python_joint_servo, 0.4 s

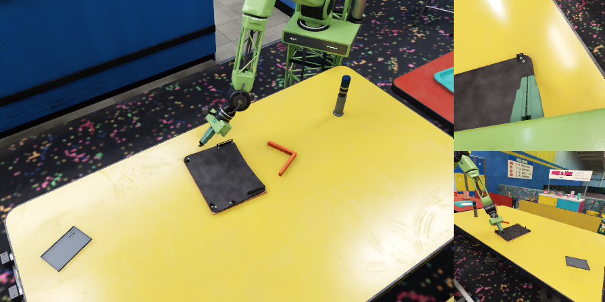R joints 4 53 103 -125 28 154, 1009 -166 823, 58 -43 -69, -62 -79 -3, 0. Torso joints 630. Base. Camera 1944 438 1971, -60 -31 -73, -44 90 -3
arm.servo_j([0.076, 0.922, 1.790, -2.175, 0.483, 2.684])
arm.gripper.move(0.000)
torso.move(0.630)
base.move(0.000, 0.000, 0.000)

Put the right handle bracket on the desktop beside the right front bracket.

arm.servo_j([0.076, 0.933, 1.789, -2.190, 0.488, 2.701])
